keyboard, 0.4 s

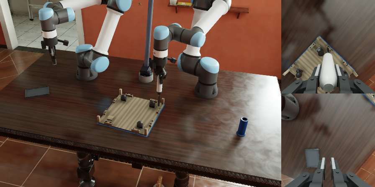R -501 799 1526, 0 100 -1, 27 -1 -96, 11. L 109 844 1392, 1 100 0, 40 0 -92, 30. Camera 1075, 0 56 83, 100 -1 0

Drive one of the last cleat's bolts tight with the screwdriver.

L> a2 f2 x9
